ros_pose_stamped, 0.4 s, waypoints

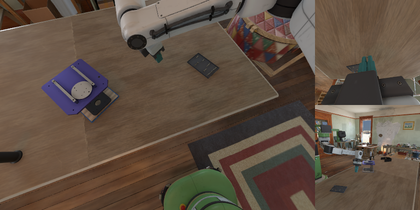R 845 44 114, 8 -36 -93, 96 29 -3, 6. Base. Head -20 68. Camera 495 176 501, 34 -13 -93, -34 -94 0
pose: {position: {x: 0.8446, y: 0.0443, z: 0.1144}, orientation: {x: 0.581, y: 0.792, z: -0.123, w: 0.142}}
gripper: {position: 0.0059}
base: {forward: 0.0000, left: 0.0000, turn_left: 0.000}
head: {pan: -0.350, tilt: 1.195}

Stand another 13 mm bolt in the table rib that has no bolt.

pose: {position: {x: 0.8674, y: 0.1982, z: 0.1539}, orientation: {x: 0.604, y: 0.796, z: -0.011, w: -0.048}}
gripper: {position: 0.0000}
head: {pan: -0.352, tilt: 1.194}
